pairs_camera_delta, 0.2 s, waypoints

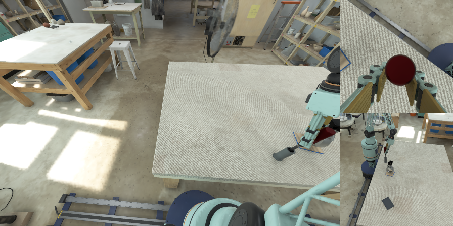R 617 120 525, 17 85 50, -90 34 -28, 34. Base. Head 12 50. Camera 686, 0 -64 -77

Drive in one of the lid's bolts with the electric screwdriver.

position x=+0 y=-19 z=-23 rotation rx=-0.3 ry=+0.2 rz=+0.1 grip=-14 | base forward=+0 left=+1 turn_left=+0.0 | head pan=-0.5 tilt=+0.2
